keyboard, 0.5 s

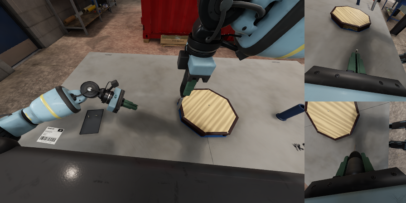R 113 243 235, 0 100 0, -9 0 -100, 36. L -90 439 283, 84 54 -7, -7 -2 -100, 2. Base. Head 5 54. Camera 538, 0 81 59, 100 0 0

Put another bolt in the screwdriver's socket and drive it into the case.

R> a73 f4 w31 x36 L> d86 r9 s6 k1 l19 x1
